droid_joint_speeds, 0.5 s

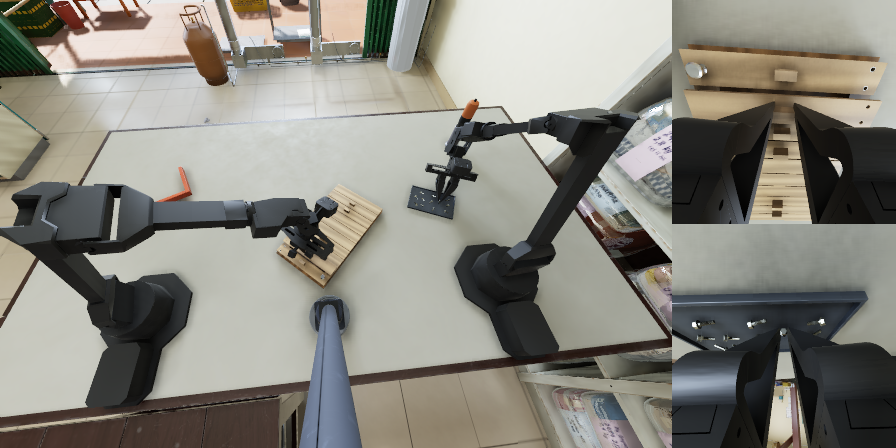R joints 4 22 111 15 81 19, 335 -400 17, -55 22 -80, -37 -93 0, 6. L joints 75 23 93 0 64 -147, 174 45 44, 0 1 -100, 67 74 1, 17. Head -6 60. Camera -94 -7 652, 50 -5 -87, -10 -100 0

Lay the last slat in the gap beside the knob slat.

[0.00, 0.00, 0.00, 0.00, 0.00, 0.00, 0.97, 0.00, 0.02, 0.00, 0.01, -0.01, -0.01, 0.81, 0.00, 0.00]
